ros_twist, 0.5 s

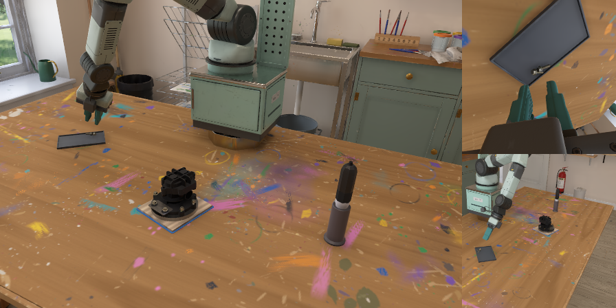R 253 -401 82, -22 -45 -87, 38 -86 35, 21. Camera 1057 463 545, -80 -37 -47, -43 90 3

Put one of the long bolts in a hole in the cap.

twist: {linear: {x: -0.008, y: 0.014, z: -0.015}, angular: {x: -0.20, y: 0.37, z: 0.55}}
gripper: {position: 0.021}
